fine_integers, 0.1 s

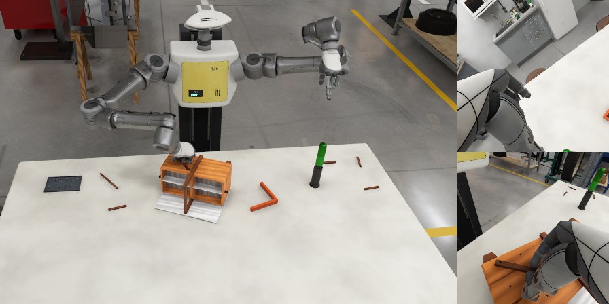R 488 -140 163, -37 -18 -91, -23 97 -9, 1, tips 17 37 122, 19 62 123, 7 47 81, -11 44 72. L 529 418 503, 0 0 -100, -100 0 0, 73, tips 9 10 133, 16 -110 135, 6 -47 81, -11 -43 72. Base. Camera 1975 -214 1333, -78 15 -60, 15 99 5
48769,-14050,16325,2967,-27181,1927,108,1748,3731,12230,1885,6227,12326,669,4691,8053,-1062,4373,7155,52872,41808,50262,22206,-22178,-35,7287,874,1013,13301,1640,-11041,13485,645,-4747,8052,-1075,-4311,7188,0,0,0

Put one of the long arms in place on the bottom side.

48696,-14016,15761,2970,-27143,1978,886,1771,3680,12240,1494,7900,12991,663,4692,8008,-1065,4391,7130,52971,41865,50207,22205,-22177,-38,7294,877,990,13309,1626,-11246,13458,700,-4748,8115,-1077,-4311,7179,4,6,1
